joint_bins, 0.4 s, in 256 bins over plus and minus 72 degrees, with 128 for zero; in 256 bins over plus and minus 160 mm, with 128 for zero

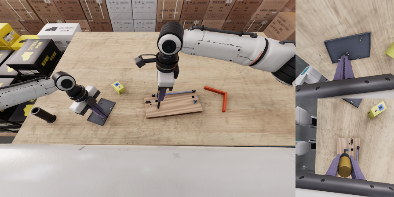R joints 80 23 -86 101 81 -91 -12, 424 -53 161, 0 1 -100, 100 0 0, 34. L joints 55 59 -83 101 86 -65 -73, 379 238 18, -11 -29 -95, 93 -36 0, 2. Torso joints 401. Base. Camera 138 1 594, 52 1 -85, 1 -100 0

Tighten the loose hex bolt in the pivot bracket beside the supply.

128 128 128 128 128 128 128 48 128 128 128 129 128 128 128 6 128 128 128 128
